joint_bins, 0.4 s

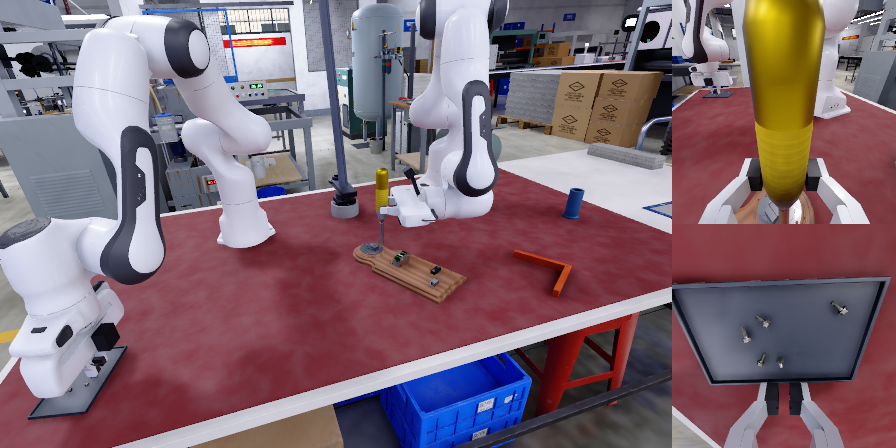R joints -21 33 -10 123 13 25 -117, 537 -652 34, 0 1 -100, -97 23 1, 9. L joints 34 21 -9 151 102 92 10, 315 16 150, -26 -96 1, -96 26 0, 33. Camera 1099 -321 519, -87 22 -44, 28 96 -6

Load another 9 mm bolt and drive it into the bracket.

127 129 128 127 127 128 127 30 128 128 128 128 128 128 128 0
